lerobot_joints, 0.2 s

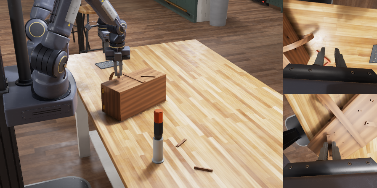R joints -49 43 -25 111 0 38 -46, 384 -18 956, 1 2 -100, 97 -25 0, 10. L joints -2 23 -4 117 -28 43 20, 393 232 972, 1 0 -100, 0 100 0, 26. Torso joints 581. Base. Camera -86 -1660 1673, 30 85 -44, 94 -34 -1
{"right_j1.pos": -49.1, "right_j2.pos": 43.0, "right_j3.pos": -24.7, "right_j4.pos": 111.0, "right_j5.pos": 0.1, "right_j6.pos": 37.6, "right_j7.pos": -46.4, "right_grip.pos": 9, "left_j1.pos": -2.5, "left_j2.pos": 23.0, "left_j3.pos": -4.2, "left_j4.pos": 117.3, "left_j5.pos": -27.7, "left_j6.pos": 42.7, "left_j7.pos": 19.8, "left_grip.pos": 23, "t1.pos": 580.6, "forward.pos": 0.0, "left.pos": 0.0, "turn_left.pos": 0.0}

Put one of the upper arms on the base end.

{"right_j1.pos": -48.8, "right_j2.pos": 41.9, "right_j3.pos": -25.0, "right_j4.pos": 114.4, "right_j5.pos": -0.4, "right_j6.pos": 35.2, "right_j7.pos": -46.7, "right_grip.pos": 0, "left_j1.pos": -2.6, "left_j2.pos": 23.0, "left_j3.pos": -4.2, "left_j4.pos": 117.4, "left_j5.pos": -27.8, "left_j6.pos": 42.7, "left_j7.pos": 19.9, "left_grip.pos": 23, "t1.pos": 580.6, "forward.pos": 0.0, "left.pos": 0.0, "turn_left.pos": 0.0}
